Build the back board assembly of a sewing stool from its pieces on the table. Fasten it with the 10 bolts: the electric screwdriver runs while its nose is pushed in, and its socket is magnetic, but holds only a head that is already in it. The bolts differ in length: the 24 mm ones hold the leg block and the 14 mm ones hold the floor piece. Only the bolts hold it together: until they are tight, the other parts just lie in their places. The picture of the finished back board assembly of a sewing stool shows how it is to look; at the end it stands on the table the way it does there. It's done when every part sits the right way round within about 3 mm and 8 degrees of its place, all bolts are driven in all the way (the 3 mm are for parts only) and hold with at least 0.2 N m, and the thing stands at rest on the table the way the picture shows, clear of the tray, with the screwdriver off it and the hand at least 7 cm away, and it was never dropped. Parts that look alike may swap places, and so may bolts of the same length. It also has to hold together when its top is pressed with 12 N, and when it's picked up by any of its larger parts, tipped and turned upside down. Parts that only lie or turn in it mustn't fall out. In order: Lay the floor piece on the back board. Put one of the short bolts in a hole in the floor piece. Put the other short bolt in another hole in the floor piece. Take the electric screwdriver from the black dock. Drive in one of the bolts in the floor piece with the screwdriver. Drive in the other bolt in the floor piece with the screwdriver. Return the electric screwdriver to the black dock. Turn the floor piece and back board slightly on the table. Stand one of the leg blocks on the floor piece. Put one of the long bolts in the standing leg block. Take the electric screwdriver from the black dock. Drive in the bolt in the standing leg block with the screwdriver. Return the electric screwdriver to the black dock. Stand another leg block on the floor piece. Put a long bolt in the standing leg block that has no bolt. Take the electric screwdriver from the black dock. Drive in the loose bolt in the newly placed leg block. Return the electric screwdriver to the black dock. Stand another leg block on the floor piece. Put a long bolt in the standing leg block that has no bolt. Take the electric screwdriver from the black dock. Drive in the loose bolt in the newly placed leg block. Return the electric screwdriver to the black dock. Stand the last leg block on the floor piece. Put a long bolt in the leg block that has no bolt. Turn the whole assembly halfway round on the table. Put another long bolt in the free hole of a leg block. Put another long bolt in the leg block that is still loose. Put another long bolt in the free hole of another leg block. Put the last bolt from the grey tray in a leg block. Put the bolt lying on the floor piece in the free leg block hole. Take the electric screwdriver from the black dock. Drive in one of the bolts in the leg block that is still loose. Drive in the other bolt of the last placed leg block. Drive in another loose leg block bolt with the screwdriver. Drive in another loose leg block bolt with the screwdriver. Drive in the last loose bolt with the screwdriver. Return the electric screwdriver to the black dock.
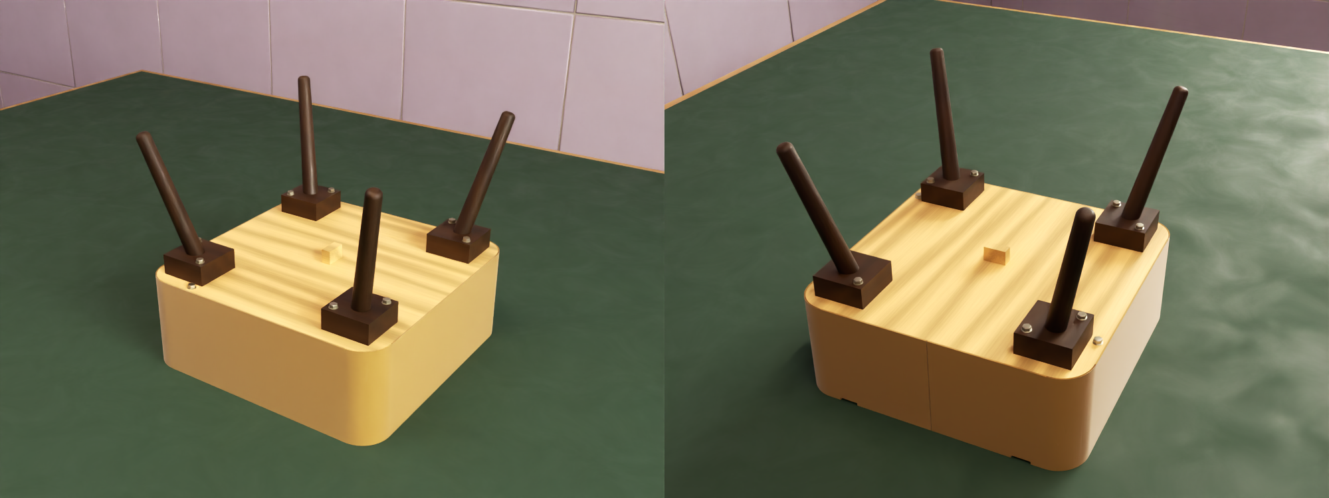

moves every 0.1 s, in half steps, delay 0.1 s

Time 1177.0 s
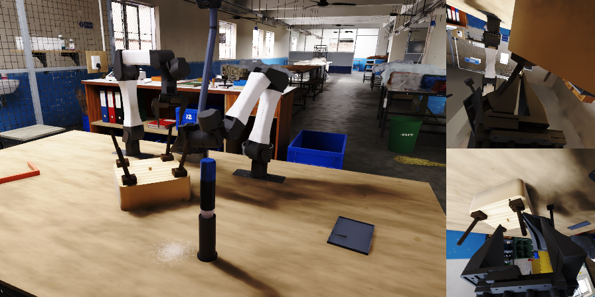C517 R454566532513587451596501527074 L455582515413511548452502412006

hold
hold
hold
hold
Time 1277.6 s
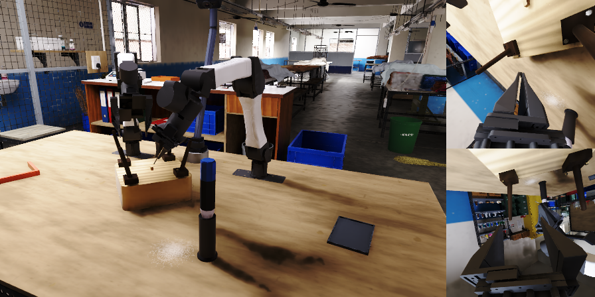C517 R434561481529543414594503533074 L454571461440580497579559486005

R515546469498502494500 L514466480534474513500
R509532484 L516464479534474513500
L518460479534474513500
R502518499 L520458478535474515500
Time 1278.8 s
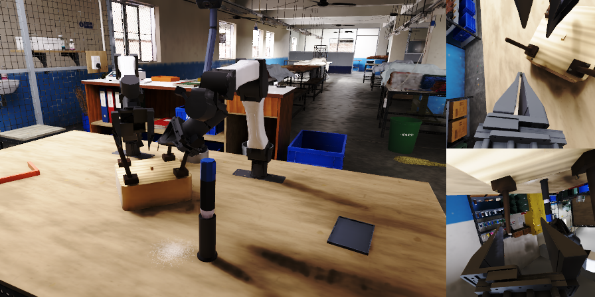C517 R437568474529538412595500532074 L456559454424564512556556561005

L443556524544484493500
L447558525543484491500
L454556525542484492500
L462552524536488494500
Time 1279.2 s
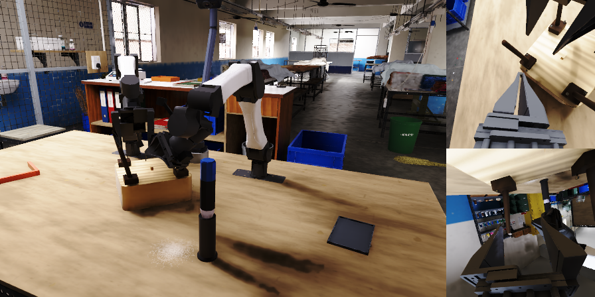C517 R437568474529538412595500532074 L446568458425563520550535579005

L468548522528490494500
L473544518517494494500
L477544514
L483542512505498496500
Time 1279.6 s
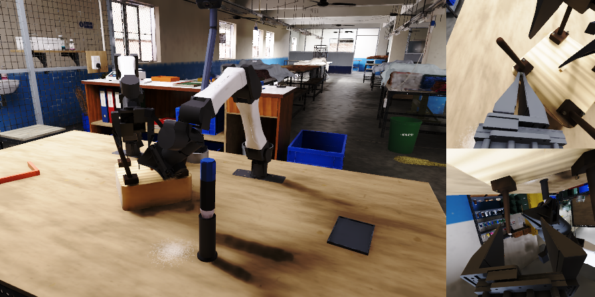C517 R437568474529538412595500532074 L440575461425562525545520587005

L485540512
L489532510
L492526507
hold
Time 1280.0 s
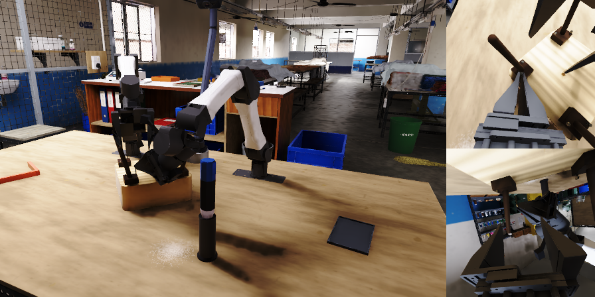C517 R437568474529538412595500532074 L437580463425562525545519587006

hold
hold
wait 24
R502516499502502499500
hold
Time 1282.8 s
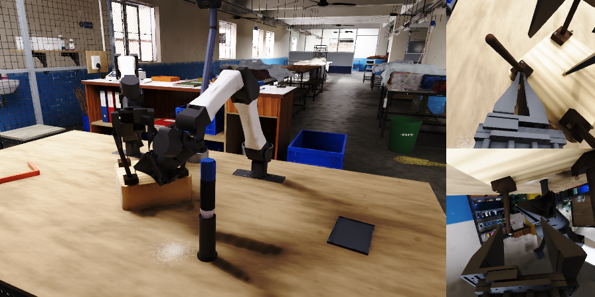C517 R437568474529538412595500532074 L437580463425561525545519587005

hold
R503512501
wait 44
L500514500504500499500
L500514500506500500500
L501516502507500502500
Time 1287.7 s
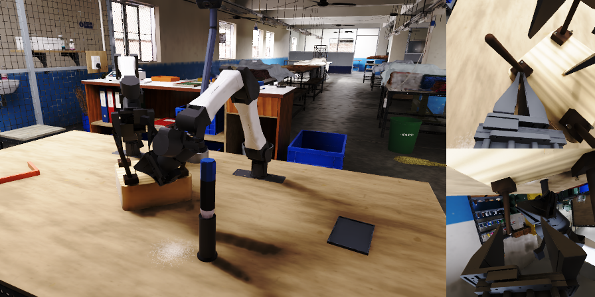C517 R437569474529538412595500531074 L437580463425561525545518588005

L502516499
L502516499
L504514499
L504514501
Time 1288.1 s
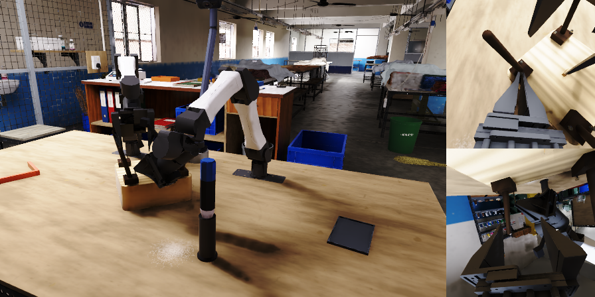C517 R437569474529538412595500531074 L437582463425561526545518588005

L504516501
L503516501
L502516499506498500500
L504518501506498498500
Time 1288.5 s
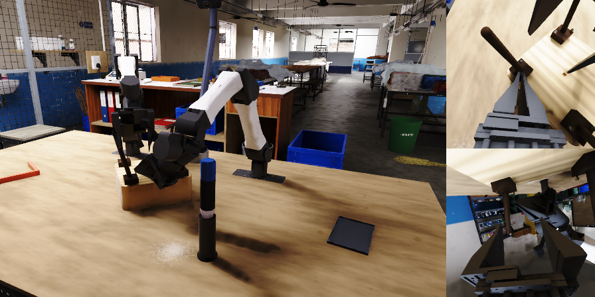C517 R437569474529538412595500531074 L437582463425560526545518588005

hold
L504520501
hold
hold
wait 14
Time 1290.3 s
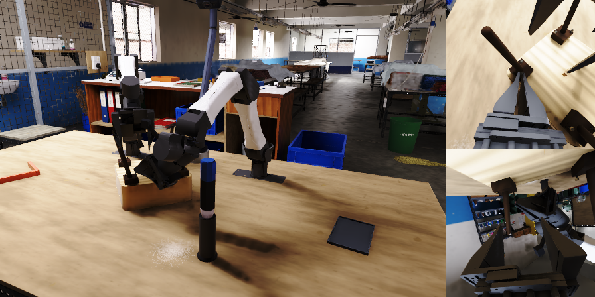C517 R437569474529538412595500531074 L437582463424560526544518588005

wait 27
L504518501
L507514502502498495500
L510510503501498496500
hold
L510510503
L510510503
hold
L511510502
L509510501
L506512498501498496500
L501512497
L501514497
L502516495501498496500
L501516496
hold
hold
hold
hold
hold
hold
hold
hold
hold
hold
hold
hold
hold
hold
hold
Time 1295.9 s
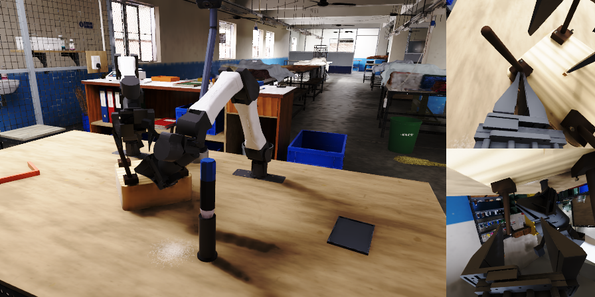C517 R437569474529538412595500531074 L437582463424560526544518588005

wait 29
L501516497
L506516500502498493500
L511514502
L509512507502500495500
L505510509501500496500
L501510508
L499512503
L498514501
L497516499500498494500
L502518493
L506518487
L507516489500498494500
L508516493502498493500
L509514497502498495500
